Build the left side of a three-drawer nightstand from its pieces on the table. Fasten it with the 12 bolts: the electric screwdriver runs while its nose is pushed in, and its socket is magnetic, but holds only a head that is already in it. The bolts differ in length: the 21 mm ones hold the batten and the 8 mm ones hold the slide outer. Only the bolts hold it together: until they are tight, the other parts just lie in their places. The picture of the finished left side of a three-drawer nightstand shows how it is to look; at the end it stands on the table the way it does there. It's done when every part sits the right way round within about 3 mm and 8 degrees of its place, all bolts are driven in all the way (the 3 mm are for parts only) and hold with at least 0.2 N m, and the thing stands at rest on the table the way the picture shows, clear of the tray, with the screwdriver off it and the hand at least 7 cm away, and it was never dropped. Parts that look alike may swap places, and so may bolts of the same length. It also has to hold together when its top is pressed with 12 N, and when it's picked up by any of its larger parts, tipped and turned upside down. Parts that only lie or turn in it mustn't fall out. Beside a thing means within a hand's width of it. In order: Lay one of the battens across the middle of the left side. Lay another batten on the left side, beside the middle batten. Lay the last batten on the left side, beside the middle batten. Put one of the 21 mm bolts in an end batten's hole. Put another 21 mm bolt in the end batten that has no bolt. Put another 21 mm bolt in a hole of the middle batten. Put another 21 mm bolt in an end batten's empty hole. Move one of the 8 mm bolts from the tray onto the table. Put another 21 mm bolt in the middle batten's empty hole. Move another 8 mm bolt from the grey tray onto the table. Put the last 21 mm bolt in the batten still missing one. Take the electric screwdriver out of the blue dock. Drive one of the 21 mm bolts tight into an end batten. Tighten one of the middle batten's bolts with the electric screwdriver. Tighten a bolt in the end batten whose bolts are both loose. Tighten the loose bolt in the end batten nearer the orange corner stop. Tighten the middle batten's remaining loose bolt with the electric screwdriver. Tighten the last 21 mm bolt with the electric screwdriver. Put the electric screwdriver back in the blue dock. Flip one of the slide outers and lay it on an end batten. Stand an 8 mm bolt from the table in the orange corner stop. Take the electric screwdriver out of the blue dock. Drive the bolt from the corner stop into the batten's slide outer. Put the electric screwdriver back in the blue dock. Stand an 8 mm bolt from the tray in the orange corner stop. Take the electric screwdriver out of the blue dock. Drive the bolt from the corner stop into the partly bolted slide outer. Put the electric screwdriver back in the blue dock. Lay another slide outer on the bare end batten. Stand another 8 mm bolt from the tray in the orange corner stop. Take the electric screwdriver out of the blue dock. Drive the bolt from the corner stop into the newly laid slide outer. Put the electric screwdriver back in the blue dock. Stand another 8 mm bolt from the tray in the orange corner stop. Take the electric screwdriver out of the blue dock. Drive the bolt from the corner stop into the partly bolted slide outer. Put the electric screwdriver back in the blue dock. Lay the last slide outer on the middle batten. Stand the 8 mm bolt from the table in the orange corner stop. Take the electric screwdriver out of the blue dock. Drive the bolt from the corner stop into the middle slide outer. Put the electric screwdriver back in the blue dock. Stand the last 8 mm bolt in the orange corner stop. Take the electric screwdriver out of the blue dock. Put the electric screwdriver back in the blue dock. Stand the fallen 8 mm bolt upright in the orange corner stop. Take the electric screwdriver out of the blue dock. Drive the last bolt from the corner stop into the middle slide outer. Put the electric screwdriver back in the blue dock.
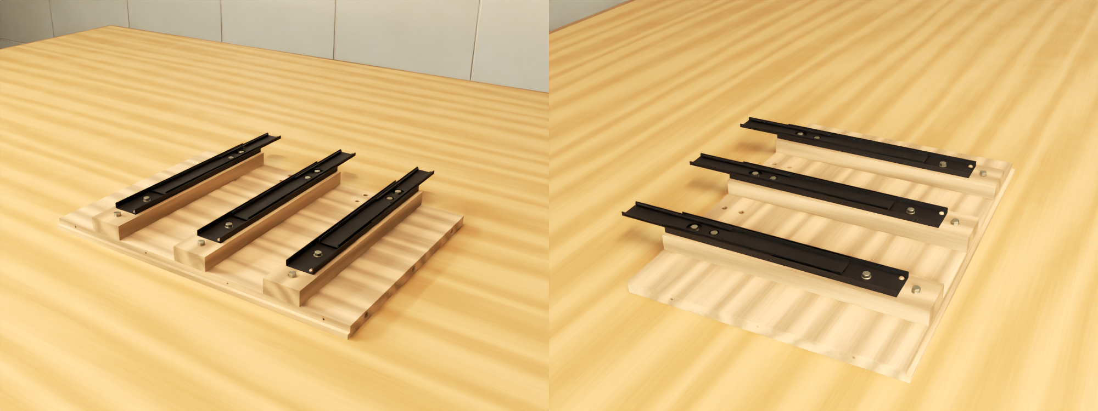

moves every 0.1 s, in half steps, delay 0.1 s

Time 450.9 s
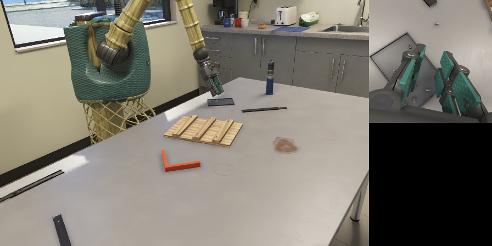C525 R539636638533583455420498440027e480476658

R510522529509494505500e514512484
R505514520507494503500
R501506508
hold
hold
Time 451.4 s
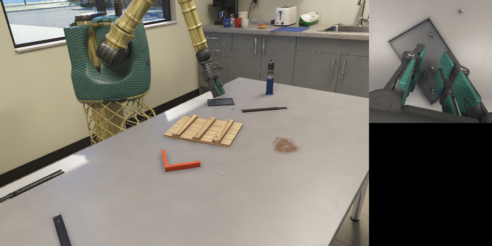C525 R541640644532586461423499436027e482478656

hold
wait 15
R500500500500500500492
hold
R500504500500500500484
R498508502
